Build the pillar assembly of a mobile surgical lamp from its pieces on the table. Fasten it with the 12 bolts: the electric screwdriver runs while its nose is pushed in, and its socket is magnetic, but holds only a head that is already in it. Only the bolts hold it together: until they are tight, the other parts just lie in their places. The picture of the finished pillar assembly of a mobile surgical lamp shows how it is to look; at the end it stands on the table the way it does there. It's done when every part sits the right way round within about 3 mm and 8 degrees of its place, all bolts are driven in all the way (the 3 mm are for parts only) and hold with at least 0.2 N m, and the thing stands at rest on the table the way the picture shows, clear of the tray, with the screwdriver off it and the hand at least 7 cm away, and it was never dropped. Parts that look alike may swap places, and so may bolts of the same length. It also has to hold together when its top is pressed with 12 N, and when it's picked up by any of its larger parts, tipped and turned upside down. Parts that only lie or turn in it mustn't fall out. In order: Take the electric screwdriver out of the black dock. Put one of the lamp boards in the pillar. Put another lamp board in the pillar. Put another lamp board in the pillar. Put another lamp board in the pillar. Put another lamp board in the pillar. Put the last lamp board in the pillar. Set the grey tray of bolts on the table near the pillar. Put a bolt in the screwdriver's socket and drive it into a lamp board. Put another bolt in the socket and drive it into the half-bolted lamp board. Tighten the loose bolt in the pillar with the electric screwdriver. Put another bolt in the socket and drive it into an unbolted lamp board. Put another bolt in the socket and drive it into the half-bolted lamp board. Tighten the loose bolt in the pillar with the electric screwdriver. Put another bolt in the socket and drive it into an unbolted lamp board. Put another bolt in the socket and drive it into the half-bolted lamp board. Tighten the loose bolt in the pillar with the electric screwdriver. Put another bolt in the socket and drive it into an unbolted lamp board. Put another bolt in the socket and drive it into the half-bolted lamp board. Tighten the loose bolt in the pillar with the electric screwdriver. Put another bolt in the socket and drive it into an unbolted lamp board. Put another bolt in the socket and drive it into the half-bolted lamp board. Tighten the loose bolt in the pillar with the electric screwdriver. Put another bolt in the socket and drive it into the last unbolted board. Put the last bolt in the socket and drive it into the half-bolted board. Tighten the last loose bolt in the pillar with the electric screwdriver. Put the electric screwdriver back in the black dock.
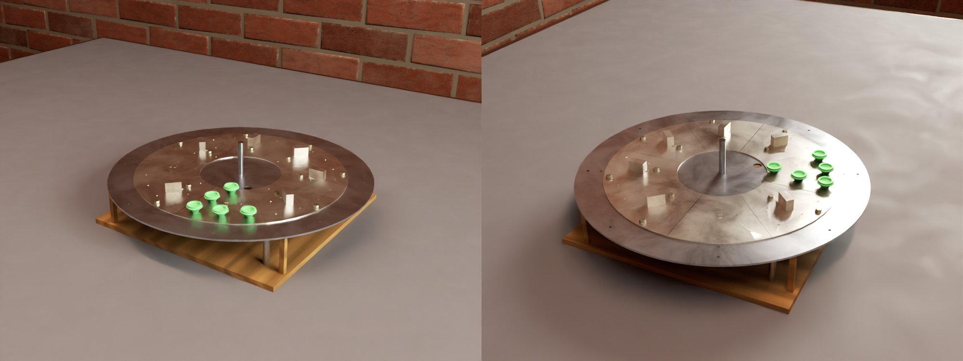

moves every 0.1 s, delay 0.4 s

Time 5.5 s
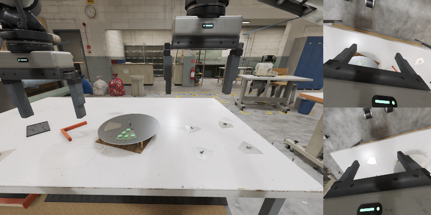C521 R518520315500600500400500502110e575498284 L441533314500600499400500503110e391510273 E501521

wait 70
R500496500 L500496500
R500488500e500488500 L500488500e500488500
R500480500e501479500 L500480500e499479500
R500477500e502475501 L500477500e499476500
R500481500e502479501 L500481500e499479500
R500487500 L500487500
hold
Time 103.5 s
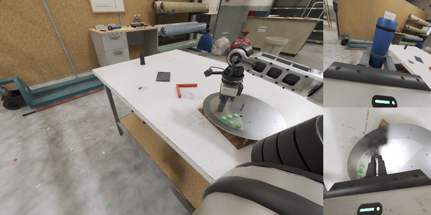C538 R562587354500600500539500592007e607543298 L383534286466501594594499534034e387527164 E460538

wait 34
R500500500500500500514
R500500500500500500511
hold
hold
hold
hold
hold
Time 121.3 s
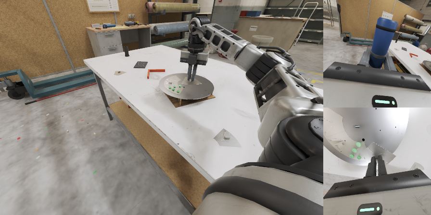C538 R535572390501600500592499460007e573537332 L383534286466501594594499534034e387527164 E460538

R500517500
R500513500
R500510500
R500507500
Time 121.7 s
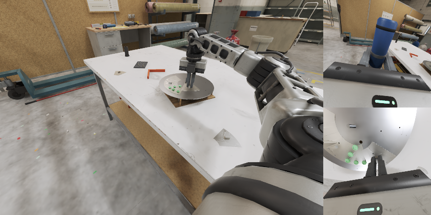C538 R535582390501600500592499460007e574539331 L383534286466501594594499534034e387527164 E460538

R500505500
hold
R500501501
hold
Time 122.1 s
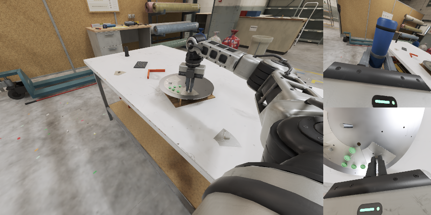C538 R535586390501600500592499460007e575541331 L383534286466501594594499534034e387527164 E460538

hold
R500500500
hold
hold
hold
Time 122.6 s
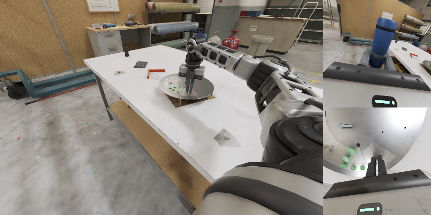C538 R535587390501600500592499460007e575541331 L383534286466501594594499534034e387527164 E460538

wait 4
R500500500
R500501501
R500501503
R500501503
R500501503
R500501503
R501501503500500499500
R501501503
hold
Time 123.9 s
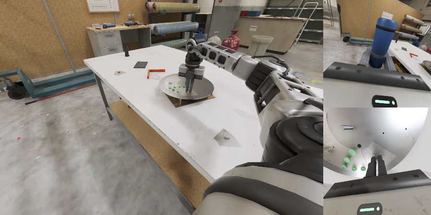C538 R535587391501600499592499460007e574541331 L383534286466501594594499534034e387527164 E460538

hold
hold
hold
hold
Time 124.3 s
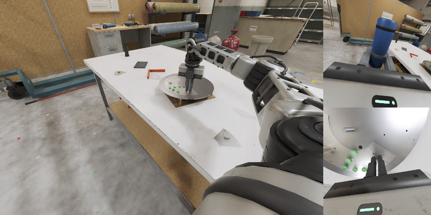C538 R535587392501600499592499460007e572541332 L383534286466501594594499534034e387527164 E460538

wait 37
R500501500500500500515
R500501500500500500511
hold
hold
hold
R500500500
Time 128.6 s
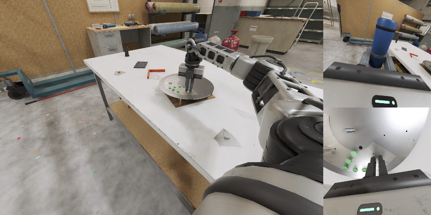C538 R535588392501600499592499460022e572541332 L383534286466501594594499534034e387527164 E460538

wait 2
R500499500
R500496500
R499491500
R498483499500502500500
R496478498500504500500
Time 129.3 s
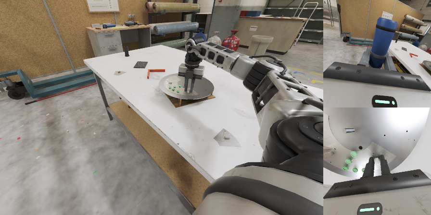C538 R535588392501600499592499460018e572541332 L383534286466501594594499534034e387527164 E460538

R489476498500506500500
R480477498500508500500
R469481496500509500500
R461485494500509500500
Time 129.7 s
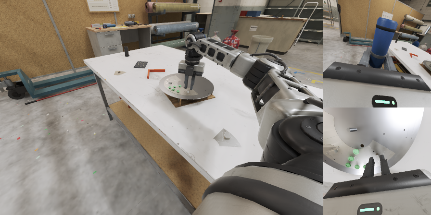C538 R534581392501600499591499458018e572539332 L383534286466501594594499534034e387527164 E460538

R456489494500510500500e474494508
R456491494501510501500
R459492494501508501500
R465493495500507500500
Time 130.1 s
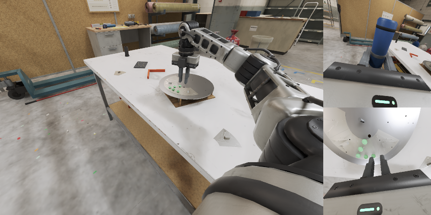C538 R522573390501600499585499447018e564538336 L383534286466501594594499534034e387527164 E460538

R476495497500505500500
R486498498500503500500
R494499500
hold
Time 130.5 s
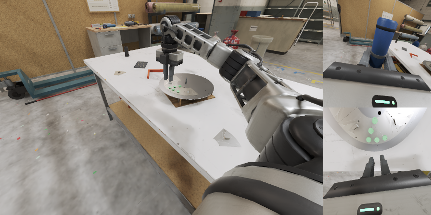C538 R505569388500600500577500436018e552535338 L383535286466501594594499534034e387527164 E460538

hold
hold
hold
B502500500
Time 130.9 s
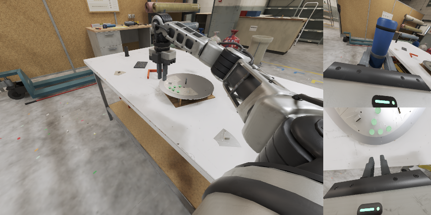C538 R501569388500600500575500434018e549535339 L383535286466501594594499534034e387527164 E460538

B508500500
B516500500
B525500500
B534500500
B542500500
B549500500
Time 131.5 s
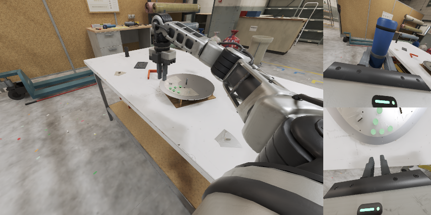C538 R501569388500600500575500434018e549535339 L383534286466500594594499534034e387527164 E460538

B555500501
B560500501
R499500500 B564500500
B568500500
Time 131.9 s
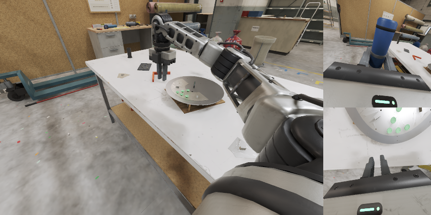C538 R501569388500600500575500434018e549535339 L383534286466501594594499534034e387527164 E460538

R500500500 B570500500
B571500501
B572500500
B571500500
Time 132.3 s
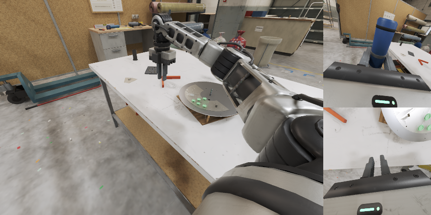C538 R501569388500600500575500434018e549535339 L383534286466501594594499534034e387527164 E460538

B569500500
B565500501
R500500499 L500499499 B561500501
B556500500
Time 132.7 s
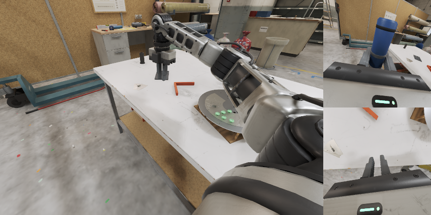C538 R501569388500600500575500434018e549535339 L383535286466501594594499534034e387527164 E460538

R501500500 B551500500
L501499500 B544500500
B536500500
B528500500
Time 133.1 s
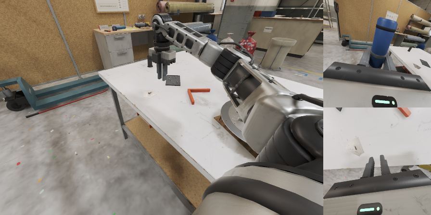C538 R501569388501600500575500434018e549535339 L383535286466501594594499534034e387527164 E460538

B519500500
B511500500
hold
hold
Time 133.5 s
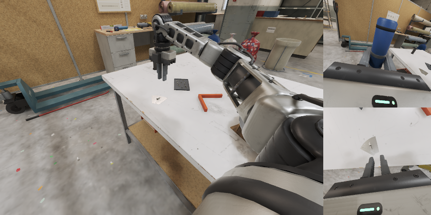C538 R501569388501600500575499434018e549535339 L383535286466501594594499534034e387527164 E460538

hold
hold
R500500500
hold
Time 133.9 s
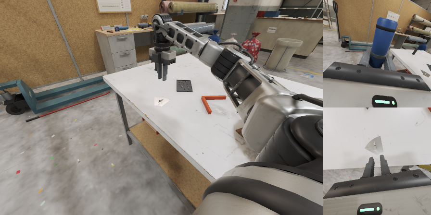C538 R501569388500600500575500434018e549535339 L383535286466501594594499534034e387527164 E460538

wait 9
R500503500
R500507501
R500515501
R498524501
R497532501
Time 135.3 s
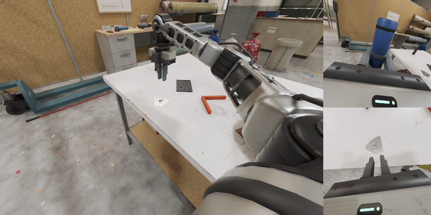C538 R501569388500600500575500434018e549535339 L383535286466501594594499534034e387527164 E460538

R497537502
R498538502
R498536501
R498530501
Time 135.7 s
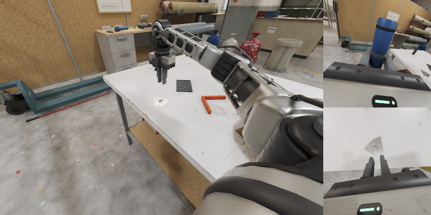C538 R500577388501600500575500434018e550539339 L383535286466501594594499534034e387527164 E460538

R498524501
R499518500
R500512500
R501507500
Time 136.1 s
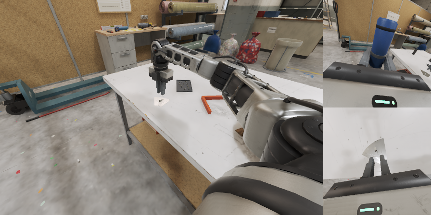C538 R499592389501600500575499434018e550545338 L383535286466501594594499534034e387527164 E460538

R501504500
hold
hold
R500500501500500500482
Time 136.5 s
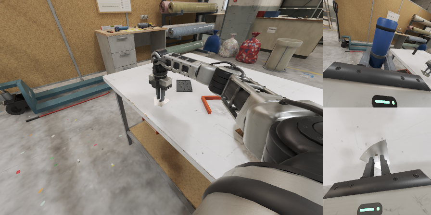C538 R499599389500600500575500434018e549547338 L383535286466501594594499534034e387527164 E460538

hold
hold
hold
hold
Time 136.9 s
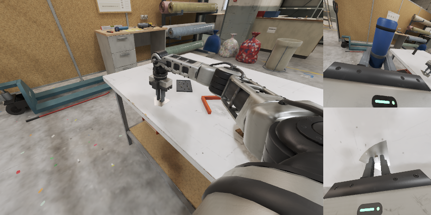C538 R499600389500600500575500434018e549547338 L383535286466501594594499534034e387527164 E460538

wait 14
R500499499
R500496499
R500491500
R500481500500499500500
R500472500500498500500
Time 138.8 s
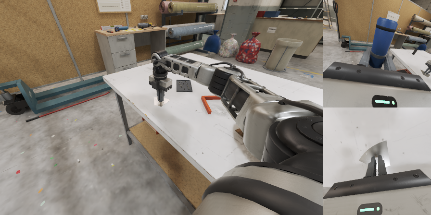C538 R499600389500600500576500434007e549547338 L383535286466501594594499534034e387527164 E460538

R501464500500497500500
R504460500500496500500
R512462500500496500500
R522468499500496500500
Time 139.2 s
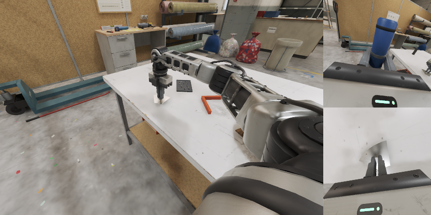C538 R499593389501600500576500435007e549545338 L383535286466501594594499534034e387527164 E460538

R534479498499496500500
R544488498499496500500
R549494499500496500500
R551497498500495500500
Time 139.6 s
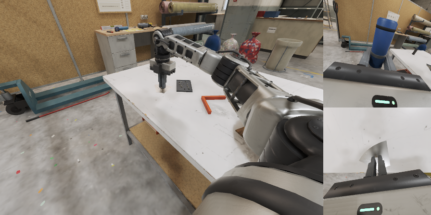C538 R504577389500600500580500440007e553539338 L383535286466501594594499534034e387527164 E460538

R552498498500495500500
R552498498500496500500
R552496498500496500500
R552495499499496500500
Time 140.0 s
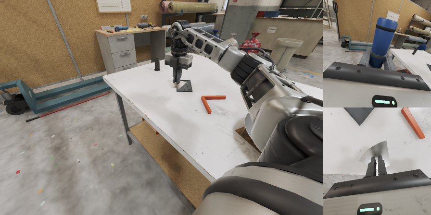C538 R524573388500600500584500445007e568538334 L383535286466501594594499534034e387527164 E460538

R552495499499496500500
R551496498500496500500
R551496498500495500500
R549496499500496499500
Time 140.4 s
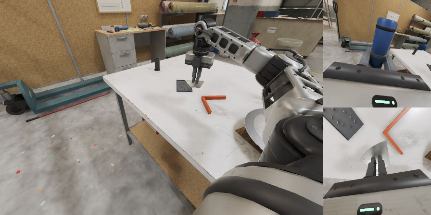C538 R546572387500600500587500451007e581536327 L383535286466501594594499534034e387527164 E460538

R544497499500497499500
R536497499500497500500
R526498498500497500500
R517499499
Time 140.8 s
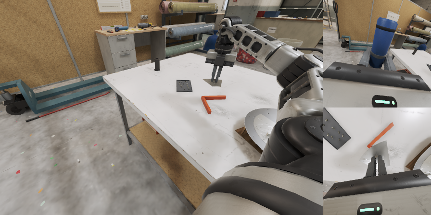C538 R567570387500600500590500456007e590535321 L383535286466501594594499534034e387527164 E460538

R509499499
hold
hold
hold
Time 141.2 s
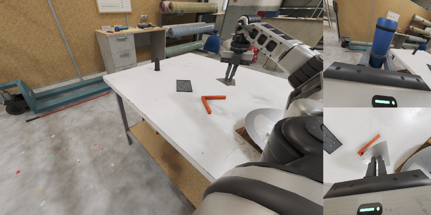C538 R579569386500600500592500460007e593534318 L383535286466501594594499534034e387527164 E460538

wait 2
B498500500
B489500500
R500500500 B476500500
B462500500
B451500501
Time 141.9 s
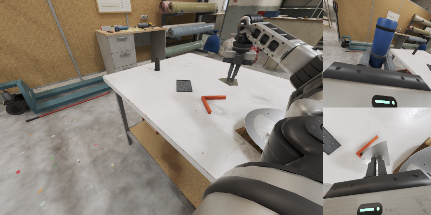C538 R580569386500600500592500460007e593534318 L383535286466501594594499534034e387527164 E460538

B443500501
B438500501
B437500500
B441500500
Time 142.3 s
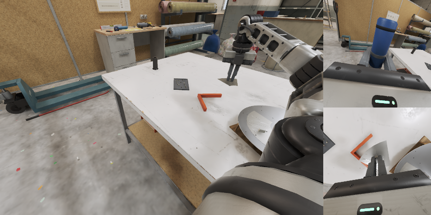C538 R580569386500600499592500460007e595534316 L383535286466501594594499534034e389527161 E460538

B448500500
B457500501
B469500501
B484500500
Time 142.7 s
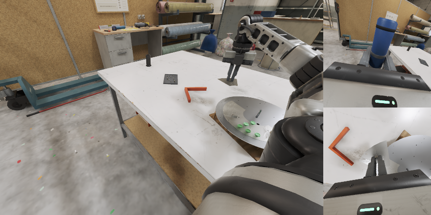C538 R580569386500600500592500460007e595534316 L383534286466500594594499534034e389527162 E460538

hold
hold
hold
hold
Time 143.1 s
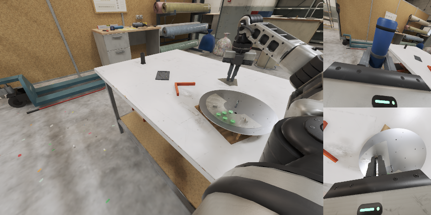C538 R580569386500600500592500460007e593534318 L383534286466500594594499534034e387527164 E460538

hold
hold
hold
hold
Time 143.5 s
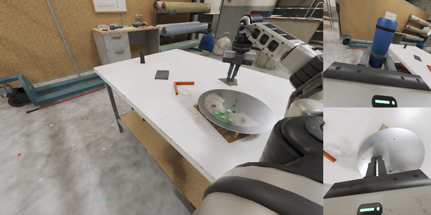C538 R580569386500600499592500460007e593534318 L383535286466501594594499534034e387527164 E460538

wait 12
R500503500
R501507500
R501513499
R501520499
R500524499
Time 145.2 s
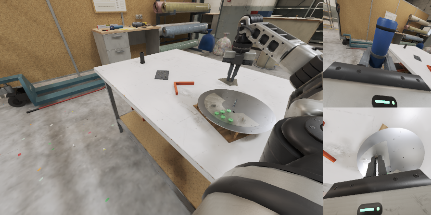C538 R580570386500600500592500460007e593534318 L383535286466501594594499534034e387527164 E460538

R500525498
R500523499501500499500
R500519500
R501514500
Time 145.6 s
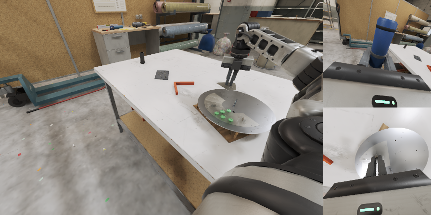C538 R580577386500600499592500460007e595534316 L383535286466501594594499534034e387527164 E460538

R501509500
R501505500
R500503500
hold
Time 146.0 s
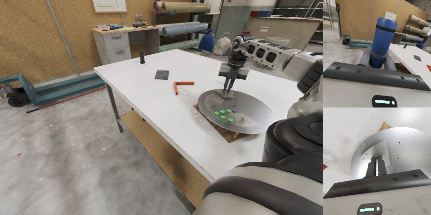C538 R580586385501600500592499460007e596534315 L383535286466501594594499534034e387527164 E460538

hold
hold
hold
hold
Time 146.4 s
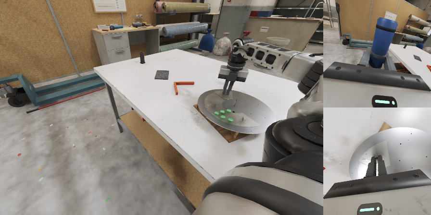C538 R580587385501600500592499460007e596534315 L383535286466501594594499534034e387527164 E460538

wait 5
R500501500
R500501499
hold
R500501498
R501501497
R501501496
R501501497
R500501498
R500501498
hold
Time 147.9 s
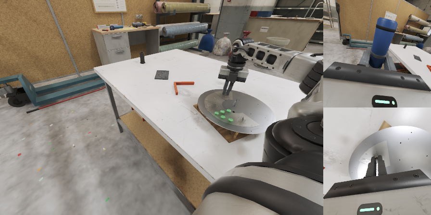C538 R580587384501600500592499460007e597534314 L383535286466501594594499534034e387527164 E460538

hold
hold
hold
hold
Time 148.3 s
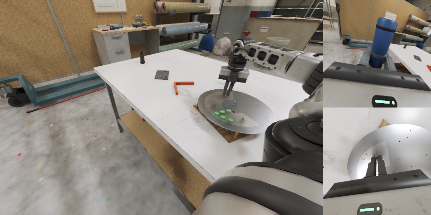C538 R580587383501600500591499460007e597534313 L383535286466501594594499534034e387527164 E460538

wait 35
R500501500500500500514
R500501500500500500511
hold
hold
hold
hold
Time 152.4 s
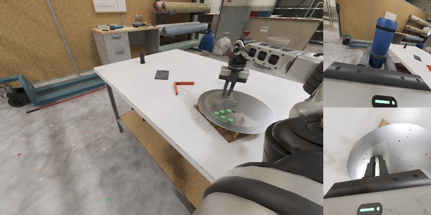C538 R580588383501600500591499460021e597534313 L383535286466501594594499534034e387527164 E460538

hold
R500499500
R500497500
R501493500500498500500
R500488500500495500500
R498482499500488500500
R494478497500480500500
